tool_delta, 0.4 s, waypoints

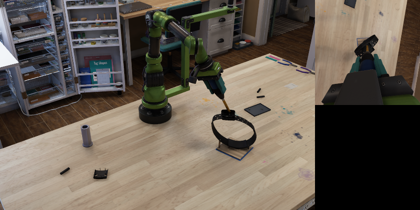R 223 692 1258, 44 89 10, 77 -32 -55, 38. Camera 1757, -1 52 86, 100 3 0

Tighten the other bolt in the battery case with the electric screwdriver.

R519516482516482502490
